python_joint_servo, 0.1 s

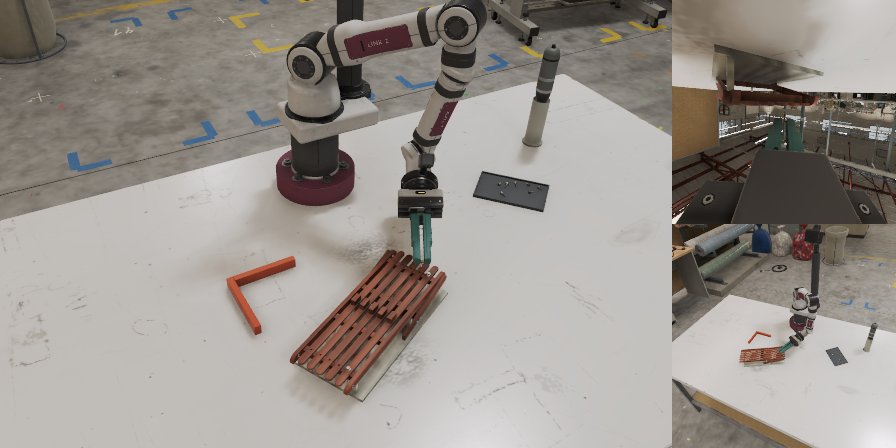R joints -39 61 136 -145 101 -13, 379 26 78, 85 -48 -23, 50 86 4, 6. Camera 1057 -483 827, -69 35 -63, 45 89 0
arm.servo_j([-0.683, 1.062, 2.369, -2.529, 1.764, -0.225])
arm.gripper.move(0.006)

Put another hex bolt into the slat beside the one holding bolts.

arm.servo_j([-0.682, 1.088, 2.355, -2.535, 1.772, -0.218])
arm.gripper.move(0.000)
